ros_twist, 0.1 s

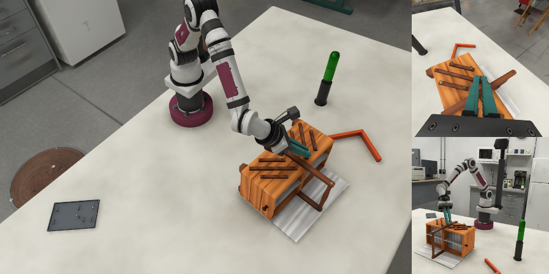R 487 -47 184, 49 54 -68, 74 -67 0, 6. Camera 645 -603 921, -44 45 -78, 77 64 -6

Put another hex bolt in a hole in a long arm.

twist: {linear: {x: -0.005, y: 0.000, z: -0.005}, angular: {x: -0.05, y: 0.04, z: 0.00}}
gripper: {position: 0.003}
